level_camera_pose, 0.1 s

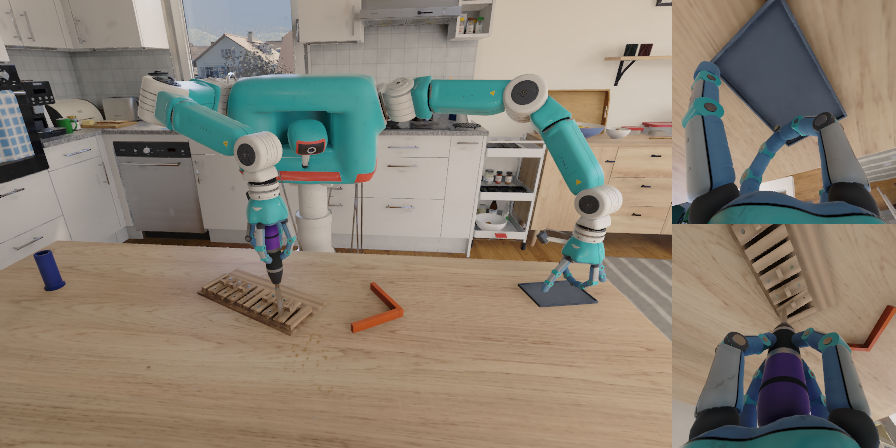R -140 357 674, 4 100 -5, 97 -5 -25, 29, tips 0 -20 123, 21 0 122, 0 22 122, -22 0 122. L 568 496 749, -1 100 0, -24 0 97, 0, tips 0 4 111, 83 0 118, 0 -7 111, -84 0 118. Base. Camera 535, -1 40 92, 100 2 0
R465589418504600495597495475029t500500500i500500500m500500500r500500500 L642624437499600500476500597000t500500500i500500500m500500500r500500500 B500500500

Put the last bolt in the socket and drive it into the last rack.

R460590420517598491595481476014t498517491i480510489m492468479r532509480 L638622438497600500497500600000t500497498i499500501m500503498r499500499
